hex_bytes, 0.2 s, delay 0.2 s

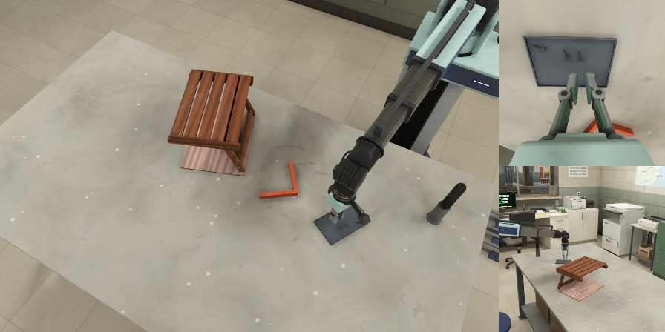R 279 1126 557, 2 100 -5, -83 -1 -56, 12. Base. Camera 1177, 0 83 55, 100 0 0

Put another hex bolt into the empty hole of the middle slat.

80480082B800800800DF7800800800
